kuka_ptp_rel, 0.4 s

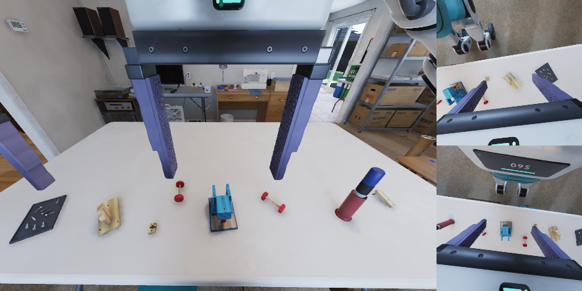R joints 120 9 -65 91 -57 115 -83, 304 -7 358, 0 0 -100, 2 100 0, 128. L joints 0 124 22 107 130 -98 25, 341 375 295, 0 0 -100, 2 100 0, 128. Torso joints 255. Base. Camera 160 0 484, 84 0 -54, 0 -100 0

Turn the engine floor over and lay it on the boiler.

R: PTP_REL {A1 -0.09, A2 -0.87, A3 -0.02, A4 -0.77, A5 -0.30, A6 0.00, A7 -0.86}
L: PTP_REL {A1 1.92, A2 -1.29, A3 -1.09, A4 0.60, A5 -0.66, A6 -1.06, A7 0.50}
SET_base({forward -0.2, left 0.0, turn_left 0.04})
